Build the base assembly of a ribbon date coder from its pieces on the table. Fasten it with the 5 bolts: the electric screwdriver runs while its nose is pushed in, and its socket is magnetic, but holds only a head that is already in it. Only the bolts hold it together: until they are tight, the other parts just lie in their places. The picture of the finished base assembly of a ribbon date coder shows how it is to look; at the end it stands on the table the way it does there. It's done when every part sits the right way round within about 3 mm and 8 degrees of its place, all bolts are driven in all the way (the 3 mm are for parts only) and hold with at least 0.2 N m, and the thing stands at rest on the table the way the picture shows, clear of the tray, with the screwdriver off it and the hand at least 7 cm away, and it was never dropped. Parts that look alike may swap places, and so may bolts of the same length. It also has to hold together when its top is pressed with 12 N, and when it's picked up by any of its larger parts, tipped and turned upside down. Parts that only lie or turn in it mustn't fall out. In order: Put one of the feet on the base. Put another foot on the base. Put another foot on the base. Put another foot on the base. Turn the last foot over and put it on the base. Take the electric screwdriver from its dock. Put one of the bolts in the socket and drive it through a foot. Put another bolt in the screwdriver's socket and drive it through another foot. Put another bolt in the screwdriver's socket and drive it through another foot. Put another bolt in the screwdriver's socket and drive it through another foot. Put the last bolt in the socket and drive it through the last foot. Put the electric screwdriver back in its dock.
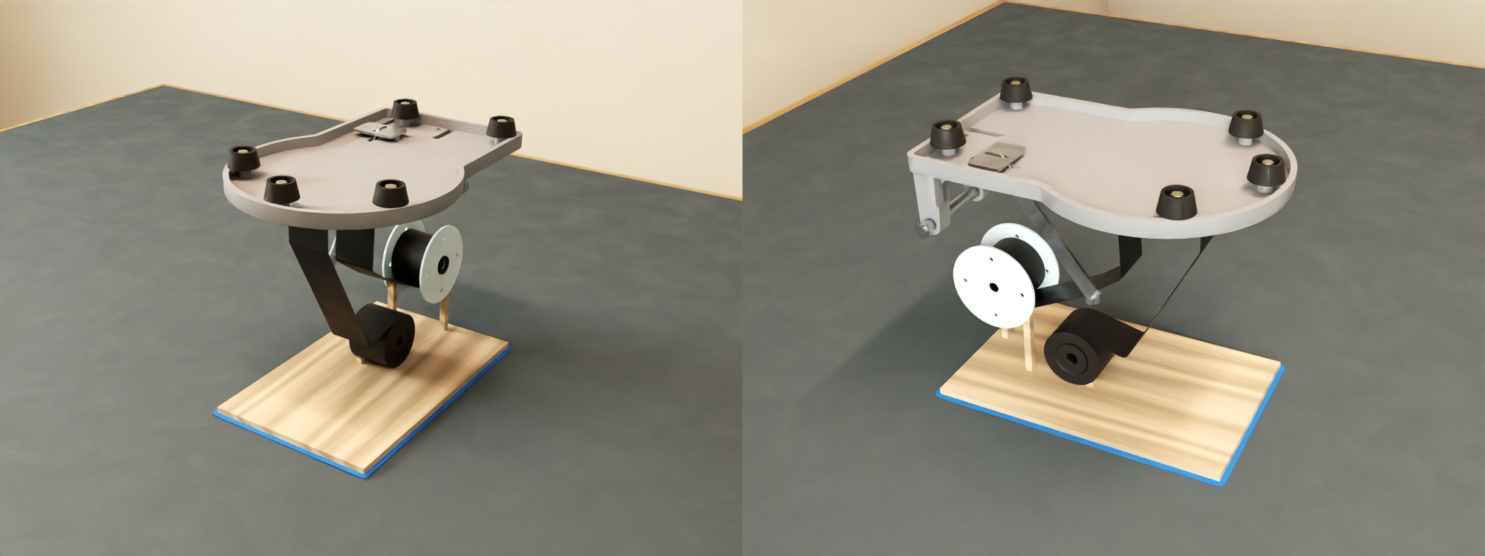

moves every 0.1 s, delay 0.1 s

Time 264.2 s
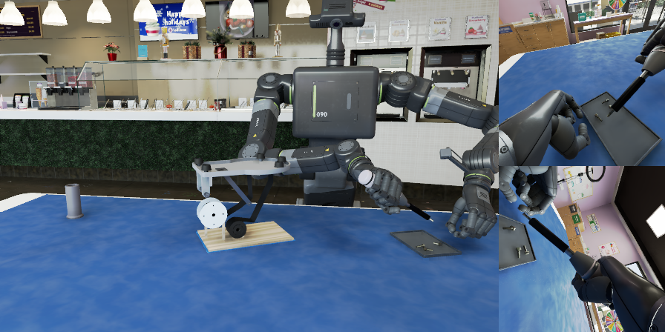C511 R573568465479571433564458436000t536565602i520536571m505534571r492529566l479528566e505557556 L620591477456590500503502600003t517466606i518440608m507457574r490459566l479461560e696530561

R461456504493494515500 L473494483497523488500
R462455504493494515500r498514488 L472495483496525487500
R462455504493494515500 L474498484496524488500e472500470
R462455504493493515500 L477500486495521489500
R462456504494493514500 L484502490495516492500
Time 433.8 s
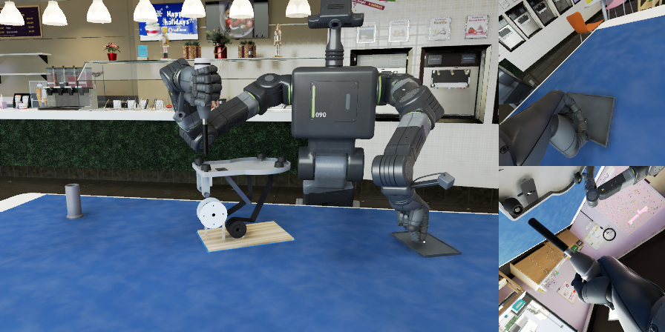C511 R472503462484510402598513485000t536563603i519535571m505534571r491530566l479528566e458538573 L602594473511599495441502419000t518461606i519448609m507455563r490457556l478458551e614516519

hold
Rm500509485r498514488 Lt501489494
hold
hold
hold
Rm500509486
Ri502510484
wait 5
Li503512490
hold
Lt501489495
Lt501490495
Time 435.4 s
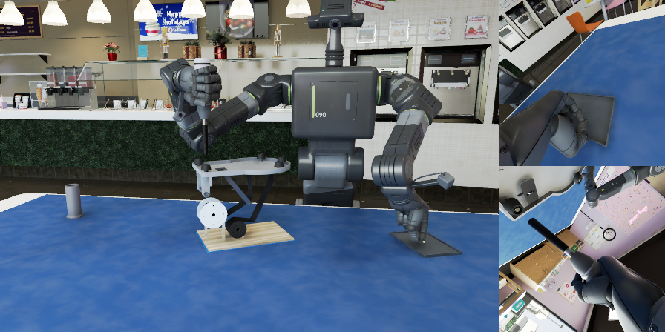C511 R472503462484510402598513485000t536563603i520535571m505534571r491530566l479528566e458538573 L602594473511599495441502419000t518461606i519448608m507455563r490457556l478458551e612514519

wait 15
Re498497501
Re490489506
R502497501e484481512
Re481476514
Re483474513
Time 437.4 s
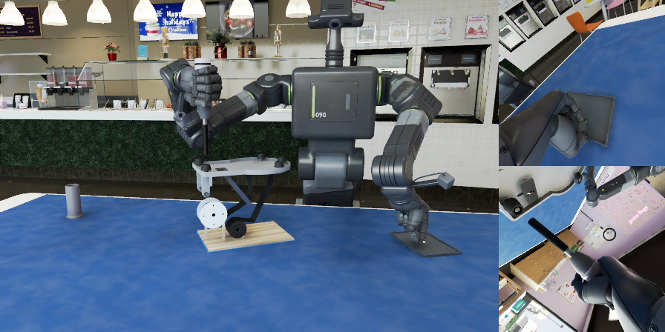C511 R472503461484511402598513485000t536563603i520535571m505534571r491530566l479528566e454534575 L602594473511599495442502419000t518461606i519448608m507455563r490457556l478458551e612514519

Rr498514489e485475511
Rm500509487e487475510
Re489476509
Re491477507
Re493478506
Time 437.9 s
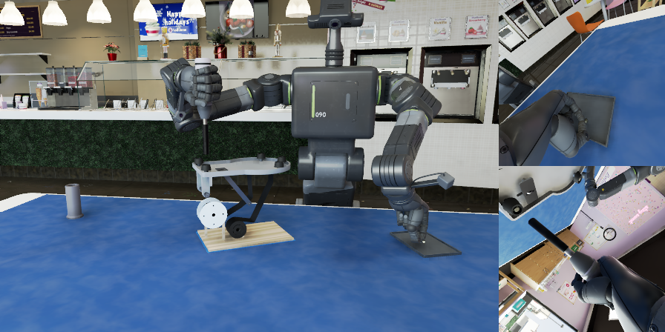C511 R472503461483511402598513485000t536563603i520535571m506534571r491530566l479528566e447522581 L602594473511599495441503419000t518461606i519448608m507455563r490457556l478458551e612514519

Re494478505
Re495478505 Li503513489
Re496480504
Re497481503
R501498501e498485502
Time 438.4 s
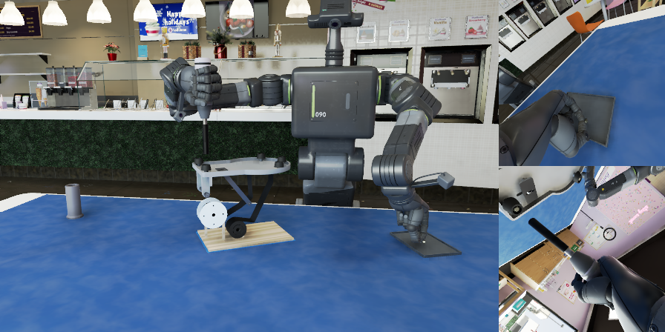C511 R472503462484510402598513485000t536563603i520535571m506534571r491530566l479528566e443511585 L602594473511599495441503419000t518461606i519448608m507455563r490457556l478458551e612514519

Rr498514488
hold
hold
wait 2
Lt500490496
hold
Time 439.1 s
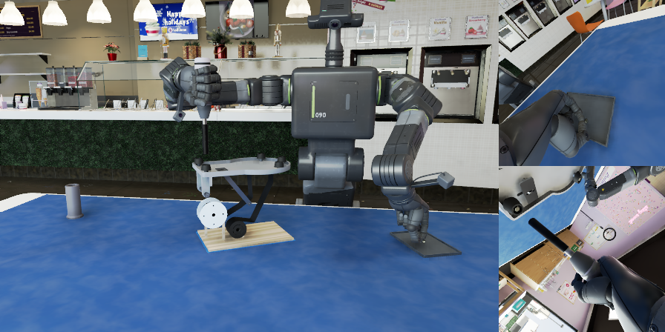C511 R472503461484510402598513485000t536563603i520535571m506534571r491530566l479528565e443507585 L602594473511599495441502419000t518461606i519448608m507455563r490457556l478458551e612514519

hold
hold
Ri501510483
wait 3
L503498503
L506497506
L514495511e523486495
Ri502510483 L521492516e537484494
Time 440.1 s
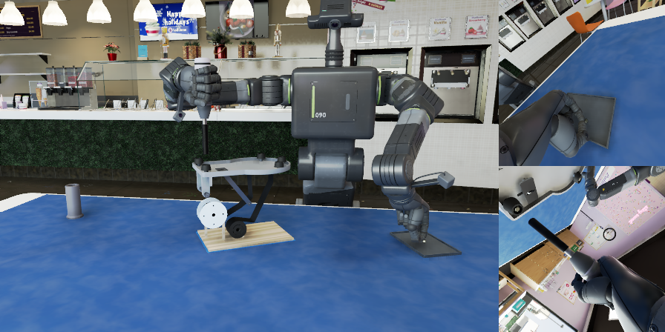C511 R472503461484511402598513485000t536563603i519535571m506534571r491530566l479528565e443508585 L603594473511599495441502419000t518461606i519448609m507455563r490457556l478458551e614512519

R505493503 L522493515500493500500e538493496
R509488504 L519495511499485499500
R517481505501501499500 L514498506499477498500
R525475505502501497500 L510497504498473497500
R532475505504502495500e503472497 L508499503498470497500
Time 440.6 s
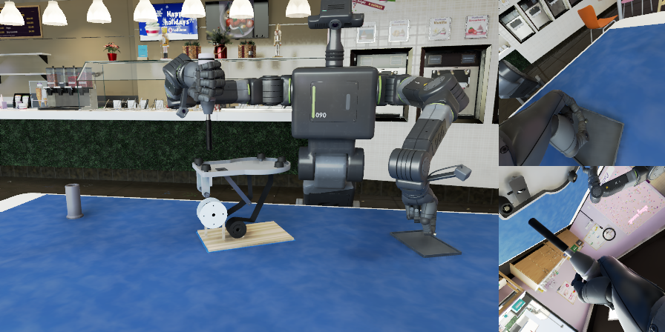C511 R475499462483511402598513485000t536563603i520535571m506534571r491530566l479528565e443505585 L612591479514599496456502410000t518461606i519448609m507455563r490457556l478458551e628508517

R534479503505503494500 L507499502498471497500e504513502
R534484501505504494500e506468492 L506499502499471497500
R532492500506504494500 L507502502499471497500
R534491498506503493500 L506498500498470497500
R535496498507503493500 L507499501499470497500
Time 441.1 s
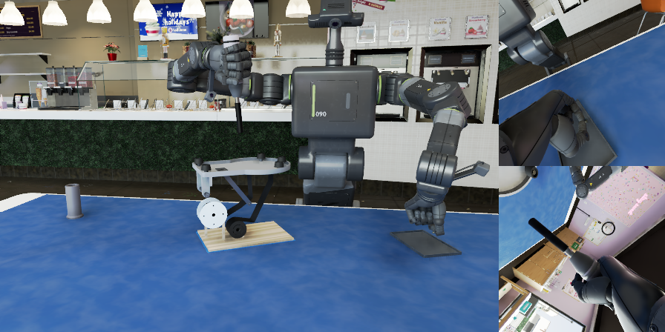C511 R490491463480519404598506480000t536563603i520535571m506534571r491530566l479528565e445491583 L615591481520598502505501400000t518461606i519448609m507455563r490457556l478458551e631514518

R539501496508504493500 L506500501499471497500
R543504494509504493500 L506500500499471497500
R549509492509505493500 L506499500500471498500
R551515492510505492500 L507499500500471499500
R552520492510506492500 L507500500500471499500
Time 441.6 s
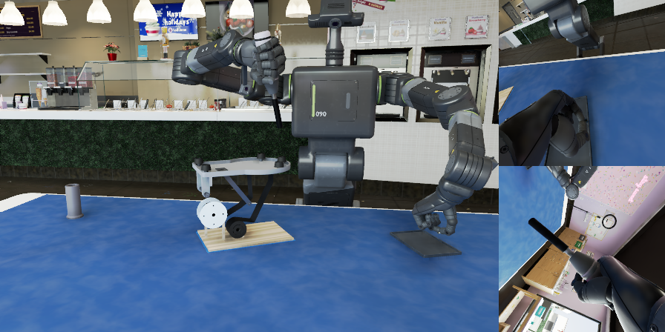C511 R509493460476534409597498474000t536563603i520535571m506534571r491530566l479528565e452486572 L618591482522597512554498416000t518461606i519448609m507455563r490457556l478458551e638516519

R550524492509506491500i502510484e526511465 L506500501501471499500t501491496
R548528494508507491500 L506500501501471499500e525498504
R545533495508507490500 L506499501502471500500
R543531497506507489500 L506496499501471500500
R540540500506508489500 L506502502503470500500
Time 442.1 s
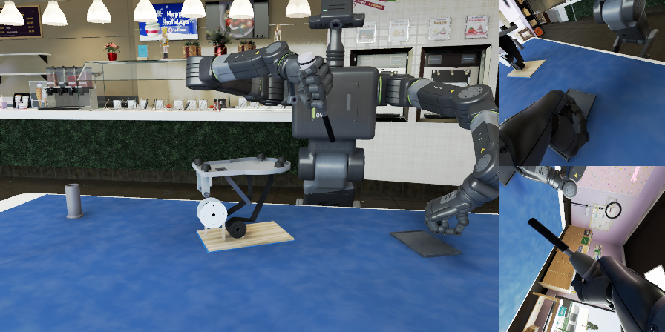C511 R534507456473550418592489463000t536563603i520535571m506534571r491530566l479528565e465491556 L620591482515596523588497452000t518461606i519448608m507455563r490457556l478458551e651514521

R538539500505508489500m499509487 L506500501503471501500
R537540501504508488500 L506499500503471501500
R535543502504508488500r499514489 L506499501503471502500
R534544505503508488500 L506499501503471502500
R532545506503508488500 L506499501503471502500i503513488
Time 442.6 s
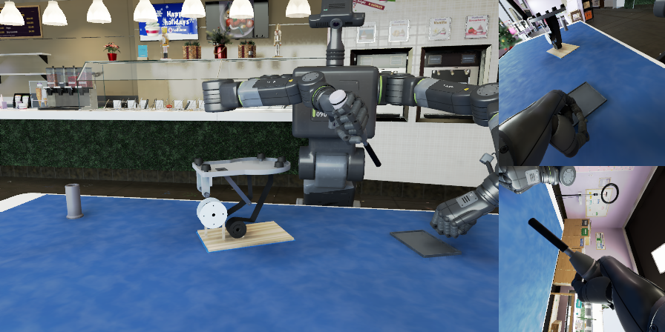C511 R552528456473563427583476449000t536563603i520535571m505534571r491530566l479528565e479509546 L622592483500595532600500500000t518461606i519448608m507455563r490457556l478458551e666513527

R531545507503507487500 L505500501503470502500
R530545508503507488500e528540498 L505500501503471503500
R529545509502507489500 L505500502504471503500
R530545509502507489500 L505499502504471503500e523494518
R529545509503506489500m500509486 L505499502504471503500
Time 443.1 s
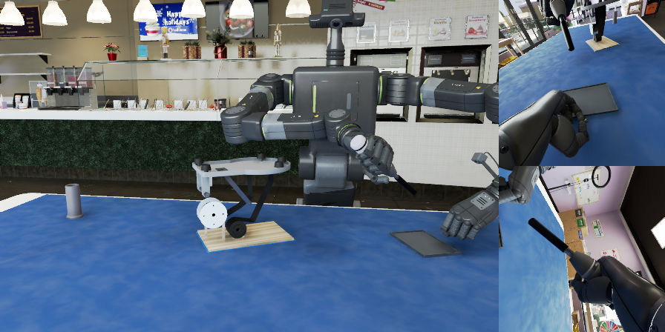C511 R568552459477571434569464437000t536563603i520535571m505534571r491530566l479528565e493530544 L623593483479592533587502549000t518461606i519448608m507455563r490457556l478458551e680512536

R529546510503505489500e531533507 L505500502503471504500
R528547511503505490500 L505501502503471504500
R525543510503505491500 L505500502503471504500
R521536510503504492500 L504499502503471504500
R515527508503503494500r498514489e519515507 L504500503502471503500
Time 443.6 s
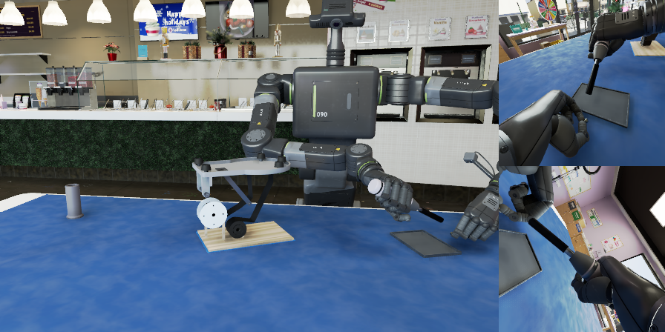C511 R582576463484578440555456429000t536563603i520535571m505534571r491530566l479528565e508547548 L624593483459588523553502585000t518461606i519448608m507455563r490457556l478458551e690509546

R511518506i501510484 L503499503502471503500t500491496
R506508503 L502499502501472503500
R502502502500500499500 L502499502501472504500e501489502
L503500502501474503500
Rr498514488 L503500503501476502500e505504506
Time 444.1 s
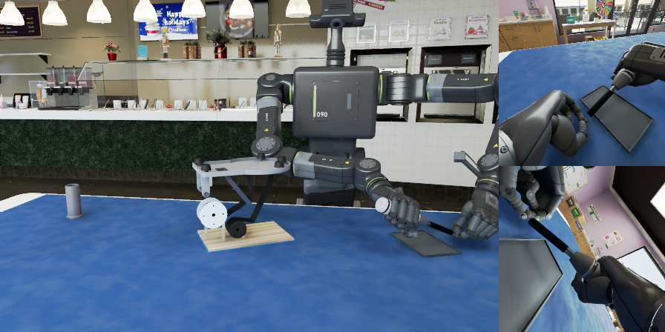C511 R587585466486580442551455426000t536563603i519535571m505534571r491530566l479528565e514552551 L625593482447585502506502600000t518461606i519448608m507455563r490457556l478458551e693503549

R500498502 L501500503500482501500
L501499503500488501500
Rm500509487 L500497500499494501500
hold
hold
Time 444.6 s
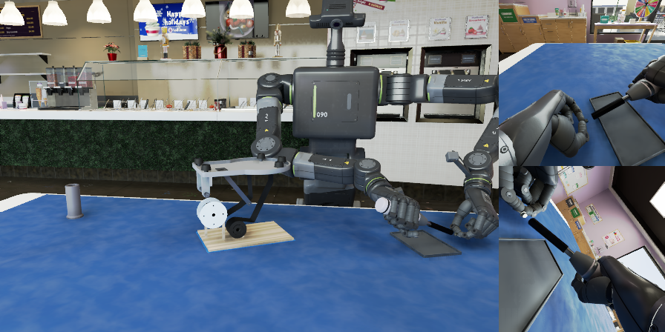C511 R587585466486580442551455426000t536563603i519535571m505534571r491530566l479528565e514552551 L626593481446583487478501598000t518461606i519449608m507455563r490457556l478458551e695505551

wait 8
Ri502510483
hold
Rr498514489
hold
hold
hold
hold
hold
Ri502510484m501509486
hold
hold
hold
hold
Rm500509486
hold
hold
hold
Rr499514488
Rm499509486
hold
hold
hold
hold
Li503514488
Ri501510484
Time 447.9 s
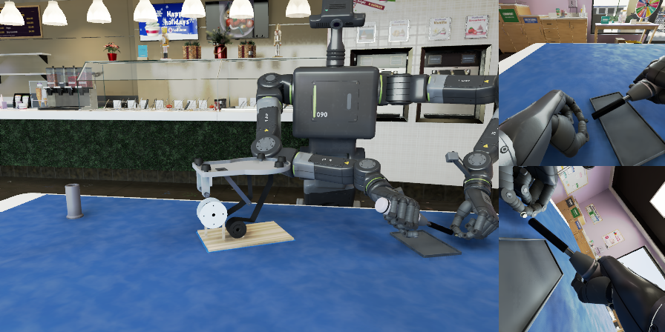C511 R587585466486580442551455426000t536563603i520535571m505534571r491530566l479528565e514552551 L626593481446583487478501598000t518461606i519449608m507455563r490457556l478458551e695505551

Rr498514489
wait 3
Lt500491497
Rm500509487
R500498501
R502499502
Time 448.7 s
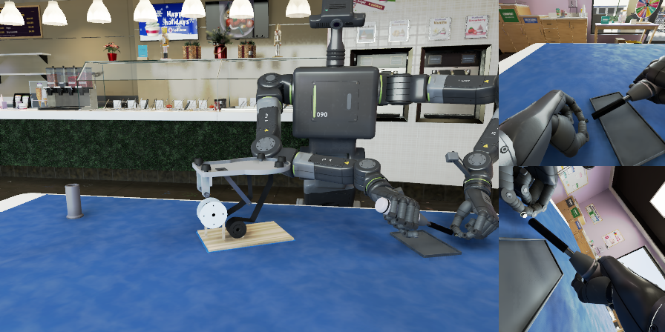C511 R587585466486580442551455426000t536563603i519535571m505534571r491530566l479528565e514552551 L626593481446583487478501598000t518461607i519449608m507455563r490457556l478458551e695505551

R504500502
R506501503
R507501502i502510484
R508502503
R507501503 L499498501
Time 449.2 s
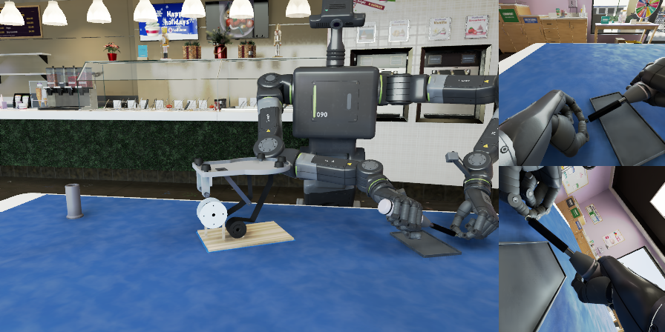C511 R589587466486580442551455426000t536563603i520535571m505534571r491530566l479528565e516553551 L626593481446583487478501598000t518461607i519449608m507455563r490457556l478458551e695505551

R507501503
R506500503 Lt502491496
L497496501
hold
R503499503
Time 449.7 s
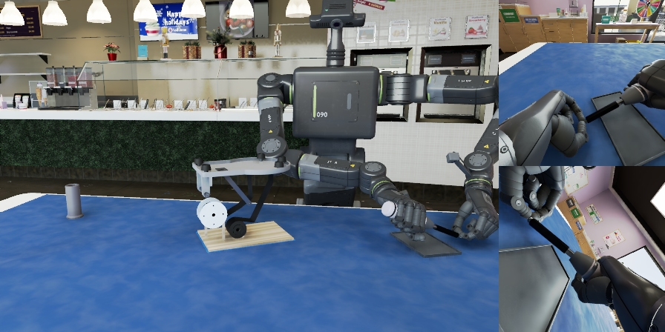C511 R591588466487580442551455426000t536563603i520535571m505534571r491530566l479528565e518553552 L627594481446583487477501597000t517461607i519448609m507455563r490457556l478458551e695505552

R504499503m501509486
hold
R503499502
R504499503 L496497501
hold
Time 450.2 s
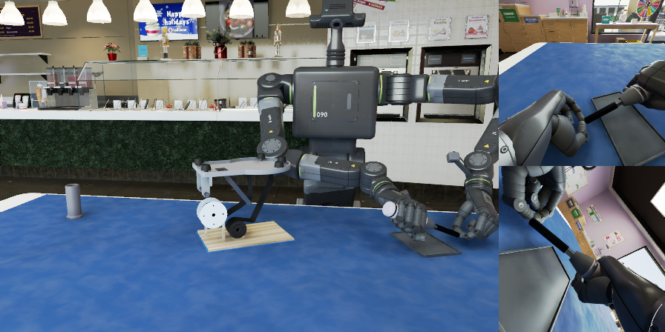C511 R592588466488581442551455426000t536563603i520535571m506534571r491530566l479528565e518553552 L627593481446583487477501597000t517461607i519449608m507455563r490457556l478458551e695505552

R503499503
R503499503m500509486
R504499503
R504499503
hold
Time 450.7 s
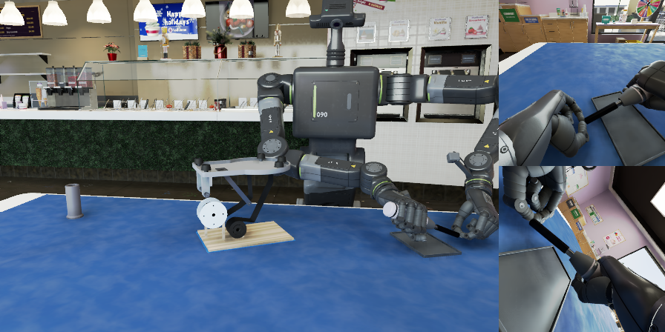C511 R592588466488581442551455427000t536563603i520535571m506534571r491530566l479528565e519553552 L627594481446583487477501597000t518462607i519449608m507455563r490457556l478458551e695505552

R504499503
hold
Rm499509487
R504499503
Rr498514488 Li503513488
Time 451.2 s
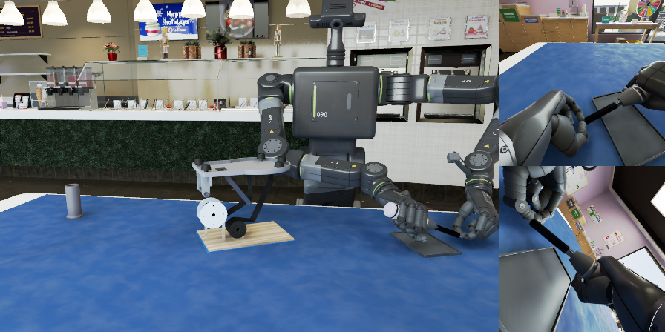C511 R593588466488581442551455427000t536563603i520535571m506534571r491530566l479528565e519554552 L627594481446583487477501597000t518462607i519449608m507455563r490457556l478458551e695505552

hold
hold
hold
hold
Re544551553
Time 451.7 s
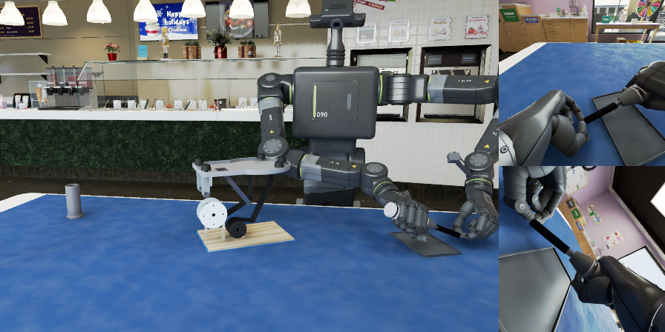C511 R593588466488581442551455427000t536563603i520535571m505534571r491530566l479528565e519554552 L627594481446583487477501597000t517461607i519448608m507455563r490457556l478458551e695505552

Rm500509486
Li503513489
Lt501489493i502511493
Lt502488493
hold
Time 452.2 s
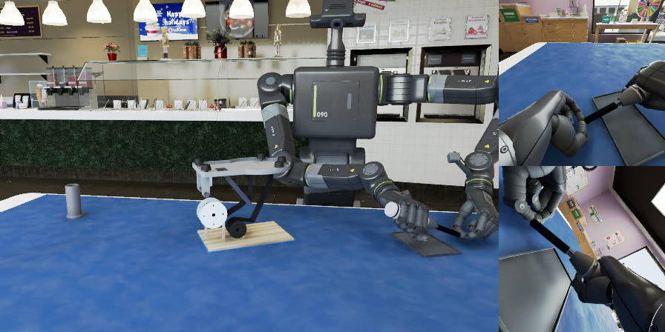C511 R593588467488581442551455427000t536563603i520535571m505534571r491530566l479528565e528566565 L628594482446583487477501597000t517462606i519448608m507455563r490457556l478458551e695505552

Rm501509487
hold
hold
hold
Rr499514489
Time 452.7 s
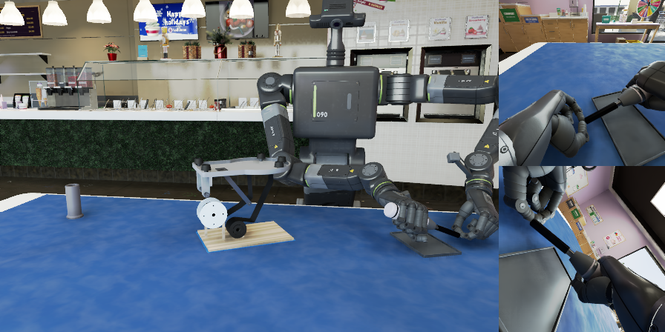C511 R593589466488581442551455427000t536563603i520535571m506534571r491530566l479528565e528567565 L627594481446583487477501597000t518462607i520449608m507455563r490457556l478458551e695505552

R502498503
R501497503l500513482e500497497
R500497502m500509486 L494497500t501494497i501505497
Re498495493 L494497500t500501500i500500501
R502498502 Li500499500
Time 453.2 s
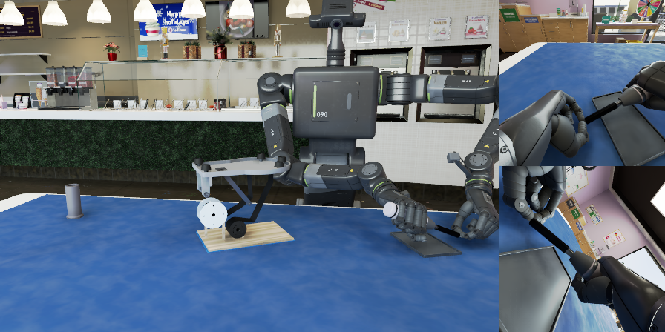C511 R592588466488581442551455427000t536563603i520536571m506534571r491530566l479529565e527566564 L627594481446583487477501597000t518462607i520449608m507455563r490457556l478458551e695505552

R502497503e498494493 Lt500502500i499498500
R498495502l499512482 Lt500503500i500497500
R493494501e491494493 Lt500504500i500496500
R489493500e488494492 Lt500505500i499492500m500501504r500500503l500501503
R487491499m499509487e485493492 Lt500502500m500500506r500500504
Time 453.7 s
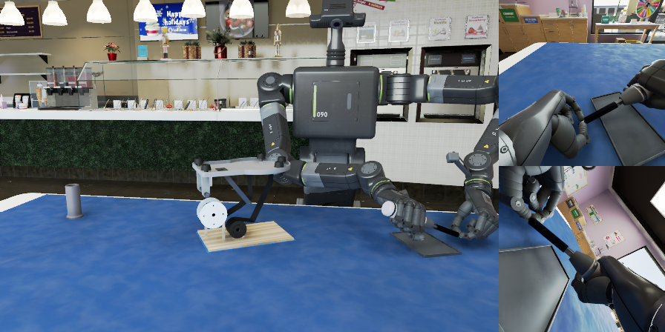C511 R591588466488581442551455427000t536563603i520536571m506534571r491530566l479529565e524564562 L626593481445583487478501597000t518465607i520445608m507455563r490457556l478458551e695505551

R489493499 Lt500499500i499497500m500500506r500501503l501503504
Rr498514489 Lt500499500m499500506r500502506l501501504
Lt500499500m499501505r500501504l500501504
Lr500500503
Rl498512482 Lm500500502r500500502l500500502
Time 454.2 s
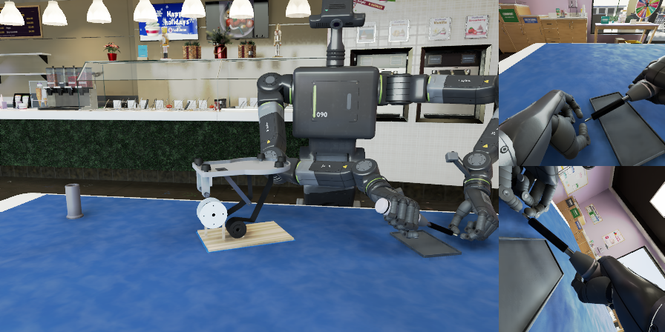C511 R587586465487580442551455427000t536563603i520536571m505534571r491530566l479529565e519563560 L626593481446583487478501598003t518466607i519440608m506456572r490459563l479461557e695505551

hold
hold
Rm500509486r498514488 Lr500501501
hold
hold
Rl499512482 Ll500500501
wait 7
Rl500513482
Ri501510483
hold
hold
Rl499512482
hold
hold
hold
hold
Rm501509486
Rr499514489
hold
hold
hold
Rm500509486r498514489
hold
hold
Rl498512482
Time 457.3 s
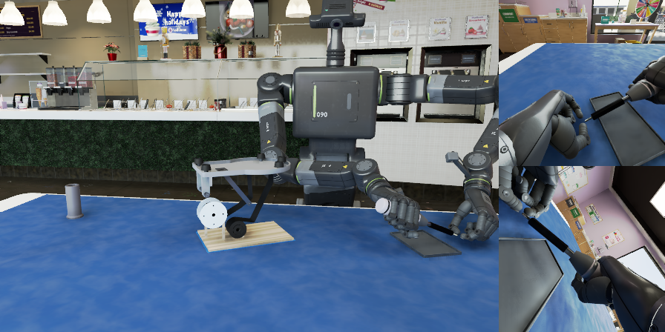C511 R587586465487580442551455426000t536563603i519536571m506534571r491530566l479529565e519563560 L626593481446583487478501598003t518466607i519440608m506456574r490460566l478461560e695505551

hold
Rm499509486
hold
hold
Ri502510484l499512482
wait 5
Rl500512482
R499497501m500509487
R497491501499499500500e493493494 L499495502497500497500
R494483501498497501500e484487489 L500491502494500495500e504503506
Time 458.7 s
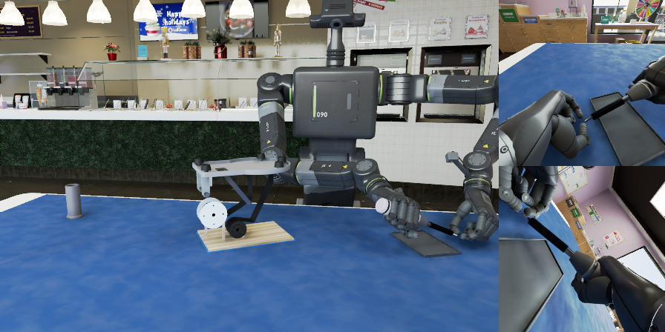C511 R587586465487580442551455427000t536563603i520536571m505534571r491530566l479529565e519563560 L626593481446583487478501598003t518466607i519440608m506456574r490460566l478461560e695505551

R489470501496495503500 L501487503488501492500e510511514
R483460502494492505500r498514488e468484489 L503485503482501491500
R478451503491491507500 L505482505477501490500e513520523
R475446504489490507500 L507475504474501490500
R474449505489490507500 L509472506475499486500
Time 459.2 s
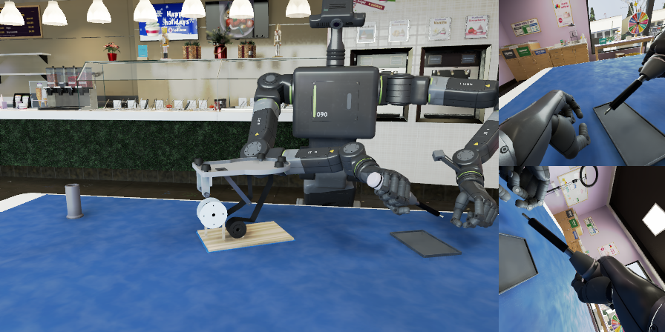C511 R580568465488572431562452439000t536563603i520536571m505534571r491530566l479529565e506556555 L628587481458584465481530593003t518466607i519440608m506456574r490460566l478461560e699509558

R473448505489490507500 L508465505478497484500
R472448505488491507500l499512482 L507462505482495480500
R471449506488491508500 L507462503485494479500
R471451507488491508500 L507465502487494480500
R470451507488491508500m501509486 L507470500489495483500
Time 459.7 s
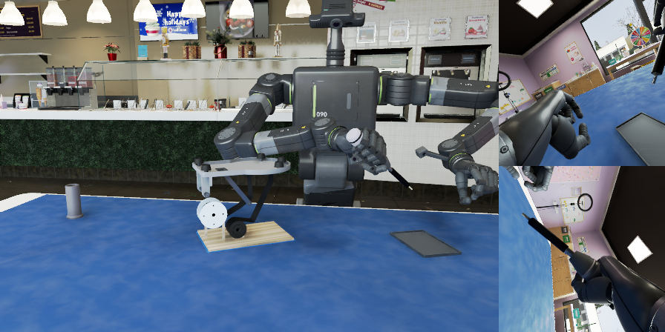C511 R567543467492554416577450461000t536563603i520536571m505534571r491530566l479529565e486545554 L634570482487576437492563577003t518466607i519440608m506456574r490460566l478461560e702510564

R469452507487491508500 L505477500491497488500
R468452506487490509500 L503485500493499493500
R467454506488490510500 L502493501496500496500
R465453506489490510500 L500497501
R462456506490489510500m500509487
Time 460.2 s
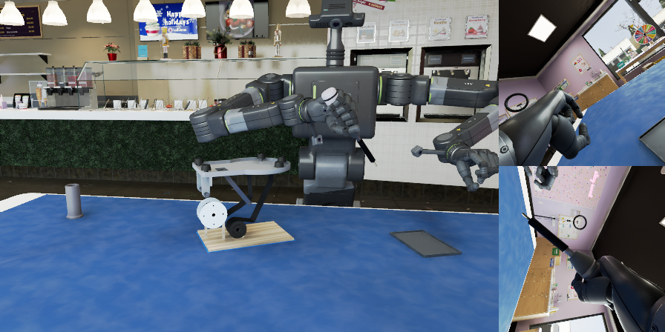C511 R553521469500535406588456483000t536563603i520536571m506534571r491530566l479529565e467529559 L637562481501569428500572569003t518466607i519440608m506456574r490460566l478461560e703510565

R460457506490488511500
R456460505491488512500
R455463505492487512500
R452467504494487512500m499509487e482440529
R451471504495486512500r499514489 Le500499499
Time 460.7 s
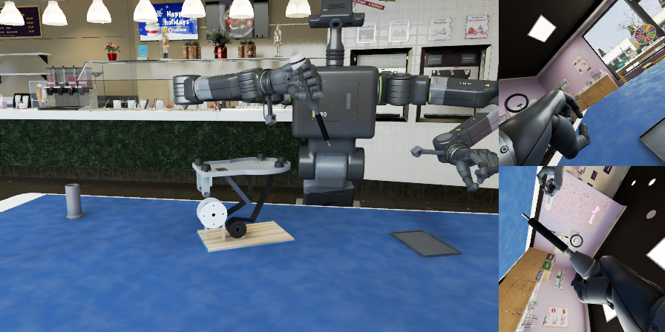C511 R532499472516517403596475512000t536563603i520535571m506534571r491530566l479529565e451503570 L636562481502569428500572569003t518466607i519440608m506456574r490460566l478461560e702510565

R449479505497486513500
R447481506496486513500
R446490509497486512500m500509486
R445494511496486511500
R446500514495487510500
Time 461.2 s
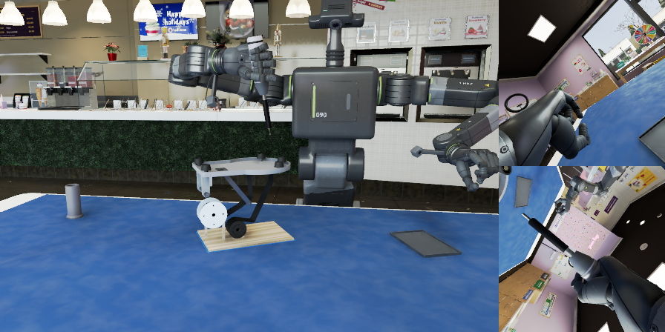C511 R508490475536513408593497536000t536563603i520535571m505534571r491530566l479529565e446488581 L636562481502569428500572569003t518466607i519440608m506456574r490460566l478461560e702509564

R445505516494488510500i501510484
R447511518495491508500r498514488
R449516518497494505500e496506506
R456521515499497503500
R465522511
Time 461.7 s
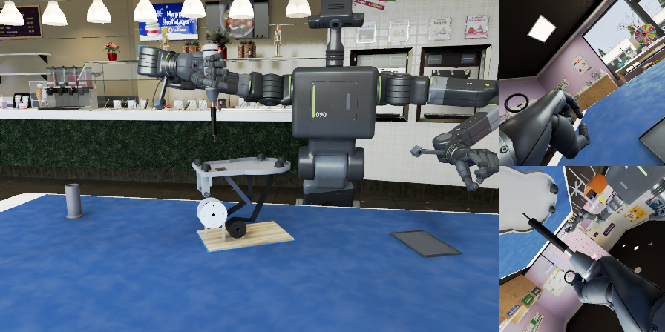C511 R482495483550509414585512551000t536563603i520535570m505534571r491530566l479529565e444491585 L636562481502569428500572569003t518466607i519440608m506456574r490460566l478461560e702509564

R477522507
R488516503
R497508502
R500502501
Rl498512482
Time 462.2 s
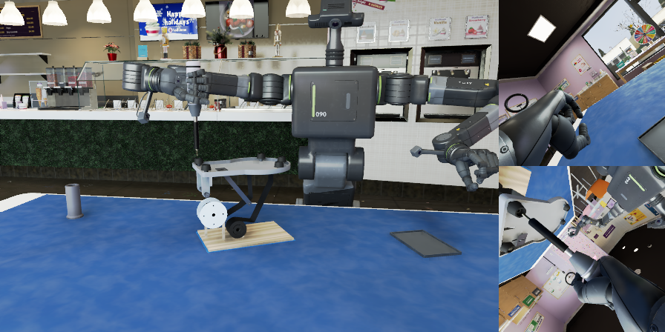C511 R473503485550509414585513551000t536563603i520535570m505534571r491530566l479529565e443495586 L636562481502569428500572569003t518466607i519440608m506456574r490460566l478461560e702509564

hold
Ri501510485 L501499501
R501498501501500501500
hold
hold
Ri502510485l499512482
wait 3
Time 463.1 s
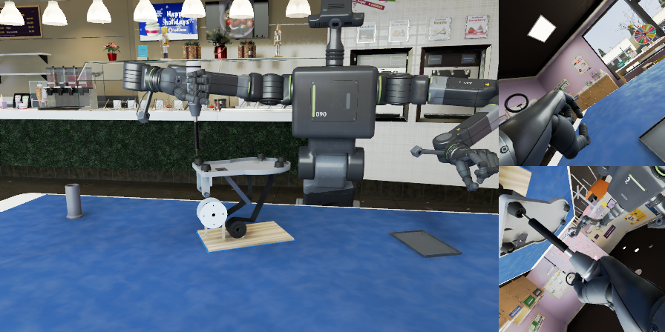C511 R473503485550510414585513551000t536563603i520535570m505534571r491530566l478529565e443495586 L636562481502569428500572569003t518466607i519440608m506456574r490460566l478461560e702509564

Rm500508485
Rl500512482
hold
hold
hold
Rr498513488
Rm500509487
Ri501511486l499512482
hold
hold
Rm499510487
hold
Rm500510488
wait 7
Rm499510488
hold
hold
Rl498512482
hold
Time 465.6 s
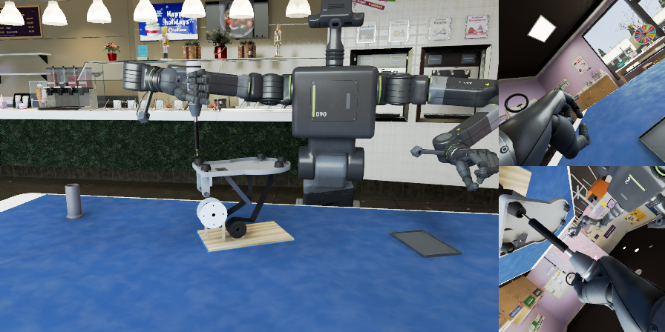C511 R473503485550510414585513551000t536563603i520535571m505534571r491530566l479529565e443495586 L636562481502569428500572569003t518466607i519440608m506456574r490460566l478461560e702509564

Rm500509487
hold
R501499501l499512482
R502501500
R503503500
R502503500m500509486r498513487
R501502501
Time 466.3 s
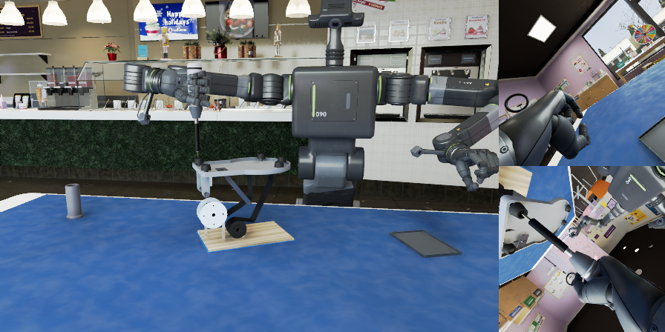C511 R473504485550510414585513551000t536563603i520535571m505535571r491530566l478529565e443495586 L636562481502569428500572569003t518466607i519440608m506456574r490460566l478461560e702509564

hold
R501500501
R501500501
R501501501
Rl500512481
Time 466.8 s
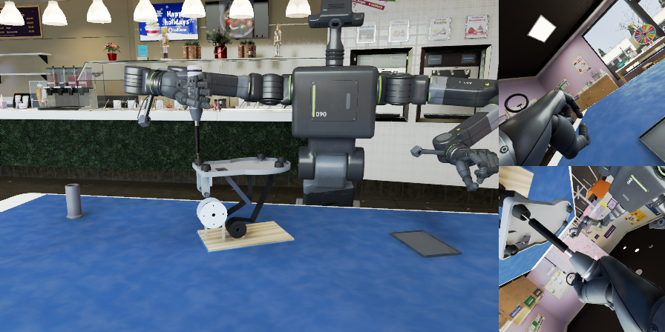C511 R473505485550510414585513551000t536563603i520535571m505534571r491530566l478529565e443496586 L636562481502569428500572569003t518466607i519440608m506456574r490460566l478461560e702509564

R500500502m500508486
R500500502
R500501501i502510485r499514488
R501498501
hold
